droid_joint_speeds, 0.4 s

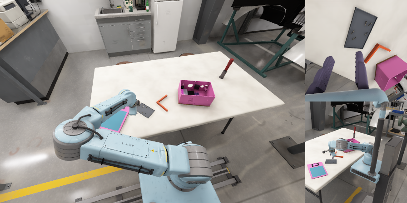R joints -74 69 -71 120 71 48 52, 509 157 914, 32 -22 -92, 89 -26 37, 44. Torso joints 584. Base. Camera 14 165 1565, 61 -16 -78, -25 -97 0

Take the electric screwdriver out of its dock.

[0.52, -0.18, -0.08, 0.06, 0.14, 0.16, -0.11, 0.35, 0.002, 0.000, 0.000, 0.000]
